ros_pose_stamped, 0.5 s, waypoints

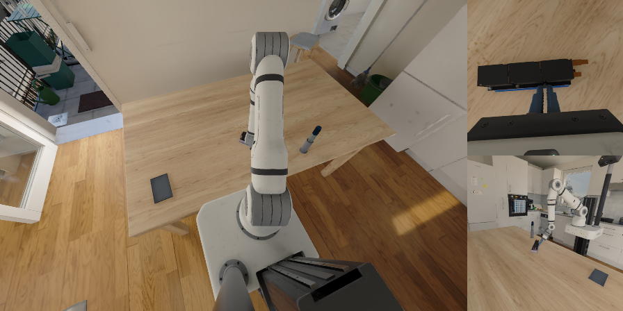R 447 -197 811, 32 -35 -88, -75 -66 0, 6. Base. Camera -13 126 1612, 48 -18 -86, -35 -94 0
pose: {position: {x: 0.4468, y: -0.1970, z: 0.8110}, orientation: {x: 0.885, y: -0.398, z: 0.222, w: 0.097}}
gripper: {position: 0.0060}
base: {forward: 0.0000, left: 0.0000, turn_left: 0.000}

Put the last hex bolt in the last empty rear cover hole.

pose: {position: {x: 0.4476, y: -0.2005, z: 0.8097}, orientation: {x: 0.884, y: -0.398, z: 0.226, w: 0.097}}
gripper: {position: 0.0055}
